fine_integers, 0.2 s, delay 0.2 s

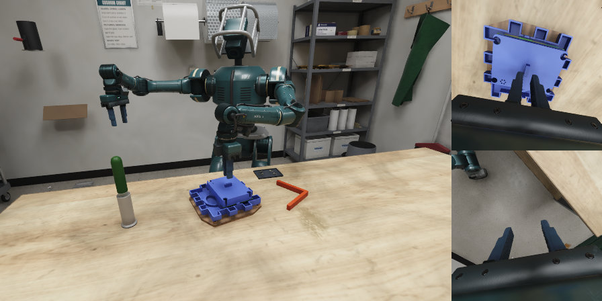R 461 -428 242, 0 1 -100, 100 -5 0, 52. L 576 112 114, 0 0 -100, 72 69 0, 15. Base. Camera 1247 337 466, -89 -30 -35, -32 95 -2
46082,-42845,24181,-22684,-21631,-54,5164,57567,11215,11387,12327,28862,12,1489,0,0,0

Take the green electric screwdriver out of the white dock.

48605,-45909,26551,-25344,-18525,25,5164,57565,11218,11380,12324,28855,-15,1489,-4,7,0
